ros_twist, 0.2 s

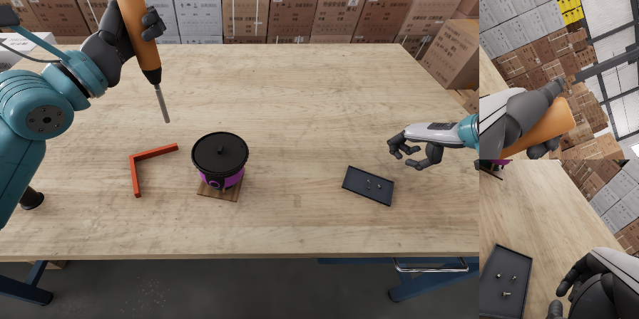R 547 -391 65, 0 0 -100, 82 57 0, 1, tips 18 35 106, 18 59 108, 6 43 74. L 569 99 377, 19 -93 31, -98 -15 16, 0, tips 65 -96 78, 21 -33 84, 5 -31 73. Base. Head 0 50. Camera 187 0 501, 64 0 -77, 0 -100 0

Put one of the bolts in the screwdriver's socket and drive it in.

right_twist: {linear: {x: 0.000, y: 0.000, z: 0.000}, angular: {x: 0.00, y: 0.00, z: 0.00}}
right_gripper: {position: 0.002}
right_thumb: {thumb_x: 0.000, thumb_y: 0.000, thumb_z: 0.000}
right_index: {index_x: 0.000, index_y: 0.000, index_z: 0.000}
right_middle: {middle_x: 0.000, middle_y: 0.000, middle_z: 0.000}
left_twist: {linear: {x: 0.000, y: 0.000, z: 0.000}, angular: {x: 0.00, y: 0.00, z: 0.00}}
left_gripper: {position: 0.000}
left_thumb: {thumb_x: 0.000, thumb_y: 0.000, thumb_z: 0.000}
left_index: {index_x: 0.000, index_y: 0.000, index_z: 0.000}
left_middle: {middle_x: 0.000, middle_y: 0.000, middle_z: 0.000}
cmd_vel: {linear: {x: 0.000, y: 0.000}, angular: {z: 0.00}}
head: {pan: 0.00, tilt: 0.00}
